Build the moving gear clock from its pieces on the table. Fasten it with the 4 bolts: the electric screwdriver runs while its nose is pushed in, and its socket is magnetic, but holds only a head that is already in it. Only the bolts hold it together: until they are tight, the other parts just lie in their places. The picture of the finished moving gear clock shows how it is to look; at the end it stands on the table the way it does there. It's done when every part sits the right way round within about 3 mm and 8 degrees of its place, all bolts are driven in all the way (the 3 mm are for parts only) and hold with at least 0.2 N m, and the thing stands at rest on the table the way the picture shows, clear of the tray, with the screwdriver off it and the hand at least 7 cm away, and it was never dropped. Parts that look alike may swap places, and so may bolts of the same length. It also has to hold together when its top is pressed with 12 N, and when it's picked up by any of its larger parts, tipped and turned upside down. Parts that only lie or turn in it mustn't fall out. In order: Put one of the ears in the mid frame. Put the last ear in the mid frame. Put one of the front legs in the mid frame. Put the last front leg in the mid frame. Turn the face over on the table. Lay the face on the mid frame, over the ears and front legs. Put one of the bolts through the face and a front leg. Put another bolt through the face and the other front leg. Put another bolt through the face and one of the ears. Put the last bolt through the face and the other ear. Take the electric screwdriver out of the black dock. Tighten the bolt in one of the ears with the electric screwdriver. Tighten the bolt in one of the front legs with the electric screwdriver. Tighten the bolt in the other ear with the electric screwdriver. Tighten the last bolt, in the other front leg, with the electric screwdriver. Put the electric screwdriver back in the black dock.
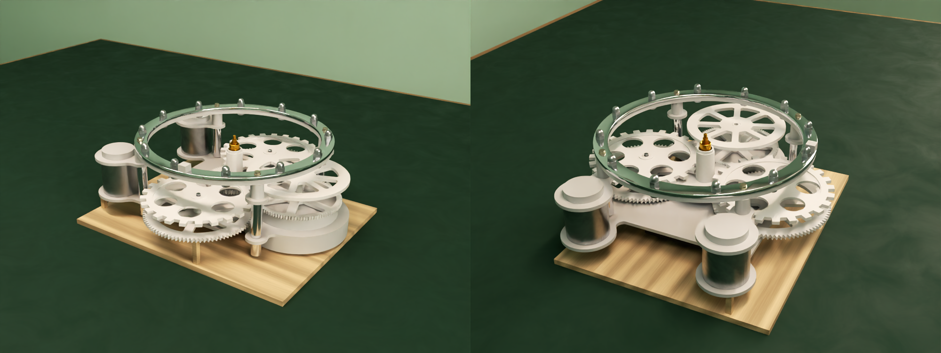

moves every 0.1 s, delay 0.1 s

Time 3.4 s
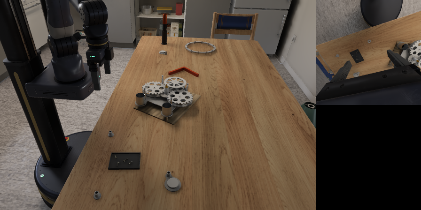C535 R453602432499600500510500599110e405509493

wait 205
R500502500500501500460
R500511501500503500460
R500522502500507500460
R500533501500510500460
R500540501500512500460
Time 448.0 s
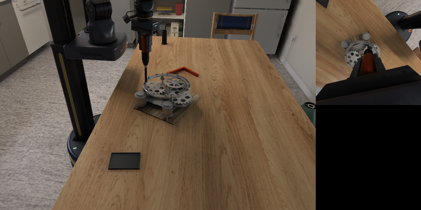C535 R486598493499600500419499559033e444487544

R499504500
hold
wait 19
R500499499
R501499498
hold
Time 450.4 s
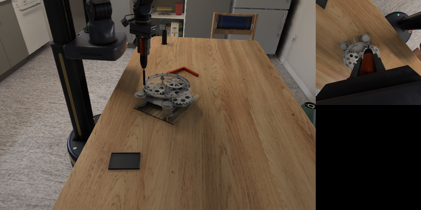C535 R485601493499600500419499559033e445487543

hold
hold
hold
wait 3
R500501500
R500503500
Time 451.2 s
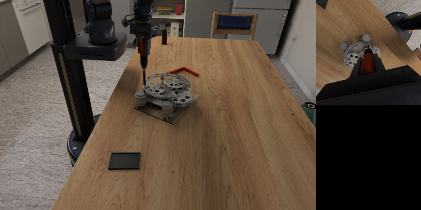C535 R485601493499600500419499559033e445488543

R499505501
R499505501
hold
R499504500
hold
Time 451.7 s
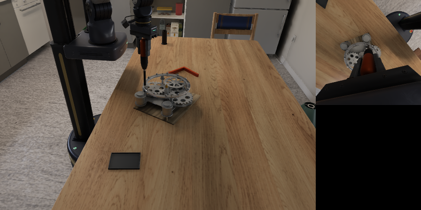C535 R486602492500600500419500559033e446488542

hold
R500504502
hold
R499505501
hold
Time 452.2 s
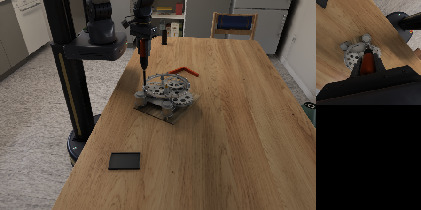C535 R485602492499600500419499559033e446488542

hold
hold
R499504501
R499505501
hold
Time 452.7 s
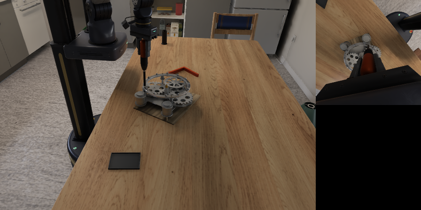C535 R485603492499600500419499559033e446488542

hold
hold
R499505501
hold
hold
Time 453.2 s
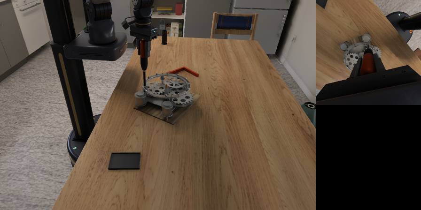C535 R485603492499600500419499559033e446488541

hold
hold
hold
R499505501
hold
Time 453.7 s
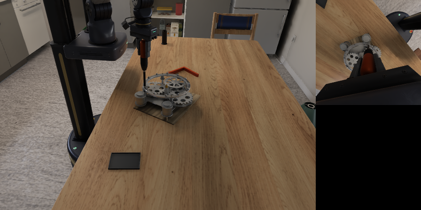C535 R485603492499600500419499559033e446488541

hold
hold
R499505501
hold
hold
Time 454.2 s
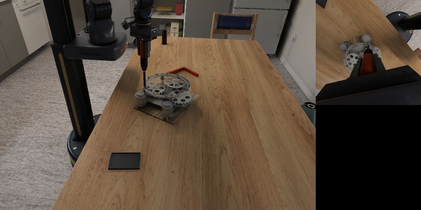C535 R485603492499600500419499559033e446488541

R499505501
hold
hold
R499505501
hold
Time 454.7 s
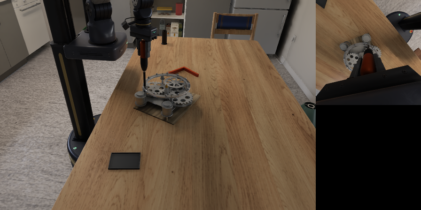C535 R485603492499600500419499559033e446488541

hold
R500505501
hold
R499505501
hold
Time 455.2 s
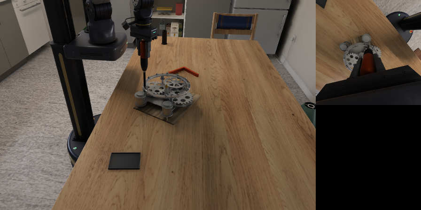C535 R486604492499600500419499559033e447489541

R499505501
hold
hold
R499505501
hold
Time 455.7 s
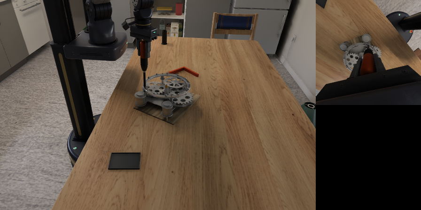C535 R485604492499600500419499559033e446489541

R499506501
hold
R499505501
hold
hold
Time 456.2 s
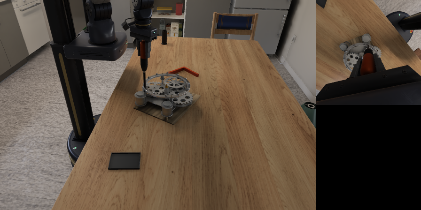C535 R485604492499600500419499559033e446489541

hold
R499505501
hold
hold
R499505501
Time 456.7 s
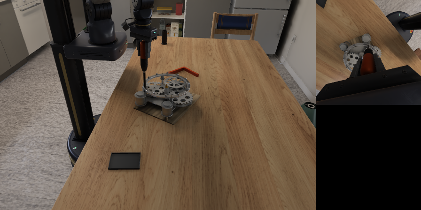C535 R485604492499600500419499559033e447489541

hold
R500506501
hold
R499505501
R499505501
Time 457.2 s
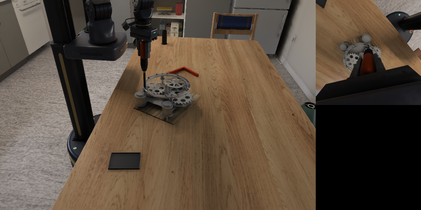C535 R485604492499600500419499559033e447489541

hold
hold
hold
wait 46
R499502501
R499496501
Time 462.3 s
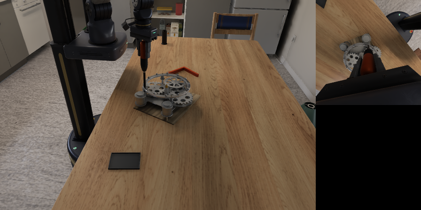C535 R485604492499600500419499559033e447489541

R499491501
R499487501
R499480504
R500476508
R503479520
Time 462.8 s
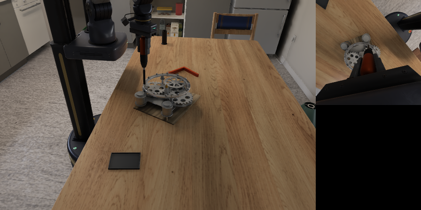C535 R485598493499600500419499559033e444487544

R506490536
R507497547
R506499551
R505499551
R505500550
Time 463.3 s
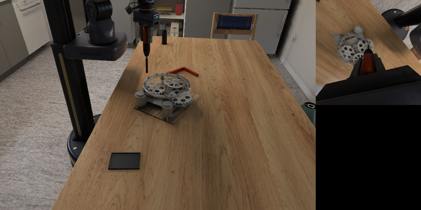C535 R488593513499600500419499559033e438483557

R505500549
R506500549
R506499550
R506500549
R506500549
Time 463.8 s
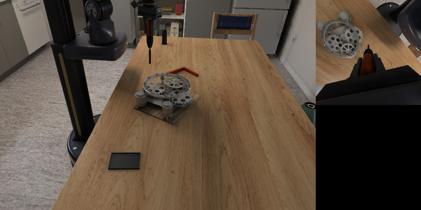C535 R491593540499600499419499559033e432481567

R507500551
R507500551
R508500552
R508499551
R507498549
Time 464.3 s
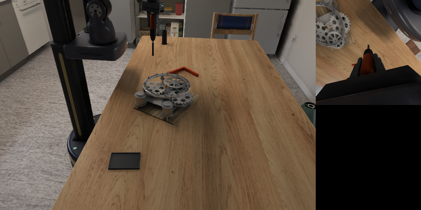C535 R494594568499600499419500559033e430480571

R507498549
R508498550
R509499552
R508499551
R508500552
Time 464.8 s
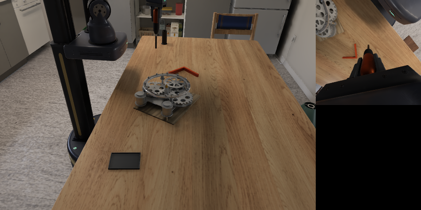C535 R498594595499600499419500559033e436481575

R507500550
R507500551
R507498552
R507498550
R508499550
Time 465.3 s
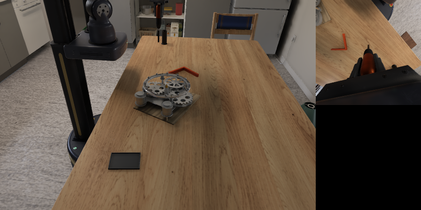C535 R501594623499600499419500559033e445484586

R507500549
R507500548
R506500550
R506499549
R506498549
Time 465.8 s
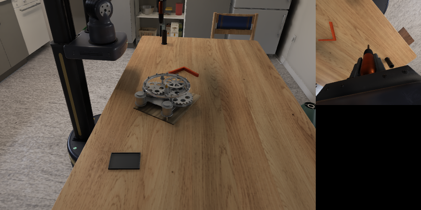C535 R505594650499600499419500559033e453491601

R507498549
R506498550
R506498551
R506498551
R507498550
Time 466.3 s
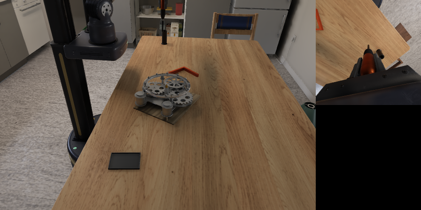C535 R508594678499600499419500559033e459502618

R508499548
R507499549
R505506540
R502518525
R501529511
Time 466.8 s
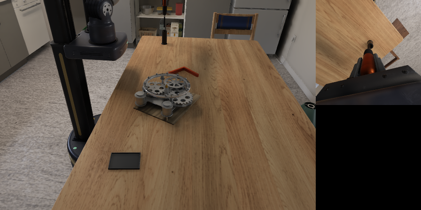C535 R511595705499600498419500559033e465523635

R500535504
R499539500
R499539498
R499535497
R500526498
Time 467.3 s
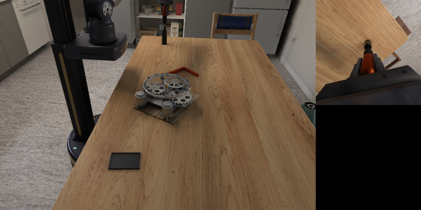C535 R511616708500600499419500559033e467532640

R500515499
R499504499
R499499499
hold
hold
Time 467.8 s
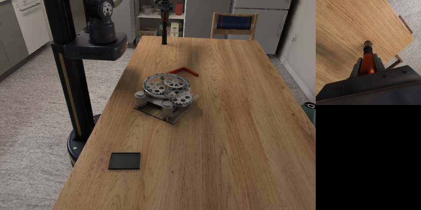C535 R512624708500600499419500559033e468535641

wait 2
R499499499
R499501499
R499503499
R499503498
R499502498
R499502499
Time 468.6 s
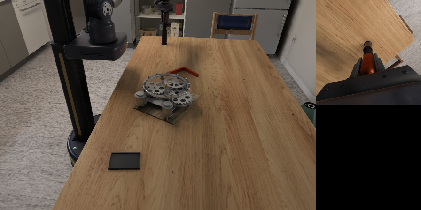C535 R511626708500600499419500559033e468536642

R499502499
R499502499
R499503499
R499503499
R498502500
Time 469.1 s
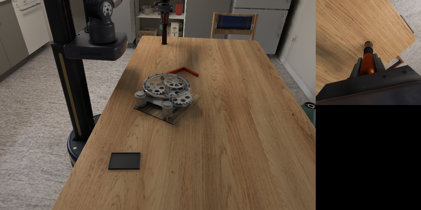C535 R512628707500600499419501559033e468537642

R499498499500500500500
R499498500
hold
R499498499501500500500
hold
hold
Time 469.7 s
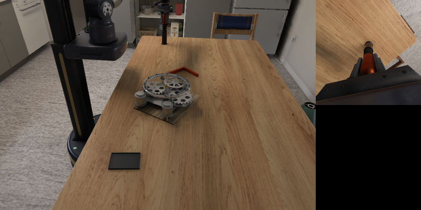C535 R512628707500600498419501559033e468537642

hold
hold
R498499500501500500521
hold
hold
hold
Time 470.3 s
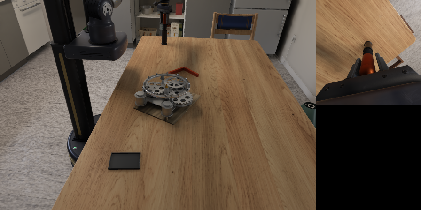C535 R511628708500600499419501559048e468536642

hold
hold
R500497499
R499487499
R499475500
R499463499
